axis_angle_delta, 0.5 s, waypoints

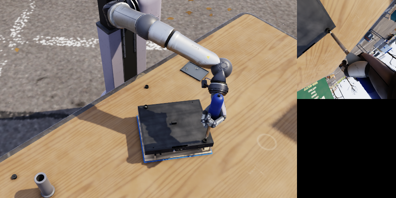R 684 -283 967, -4 -95 -31, 90 11 -43, 0, tips 31 50 88, 17 31 68, 4 30 67, -7 27 63. Base. Camera 994 -805 1788, -48 43 -77, 66 75 1

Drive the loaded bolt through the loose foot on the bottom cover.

position: -0.1 -0.1 0.1; rotation: 0.98 -0.10 -0.15 0.4; thumb: -0.3 1.1 -0.6; index: -0.1 0.6 -2.5; middle: 0.1 0.5 -2.6; ring: 0.0 0.7 -2.5
